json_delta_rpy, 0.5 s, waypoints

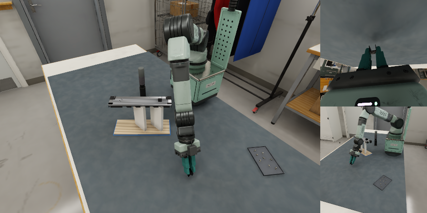R 389 423 814, 19 51 -84, -98 16 -12, 18. Camera 703 676 1482, -42 -64 -65, -84 55 0

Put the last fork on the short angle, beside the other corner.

{"arm": {"position": {"x": -26.1, "y": -30.8, "z": 20.0}, "rotation": {"roll": -28.6, "pitch": -9.0, "yaw": 14.9}, "grip": 0.00}}
